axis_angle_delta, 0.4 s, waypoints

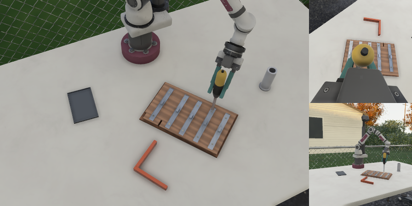R 432 102 162, 37 -51 -78, -81 -58 0, 32. Camera 942 -367 1071, -51 23 -83, 42 91 0

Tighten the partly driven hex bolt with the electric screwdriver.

position: -0.1 0.1 -0.2; rotation: 0.63 0.76 -0.13 0.2; gripper: 0.0
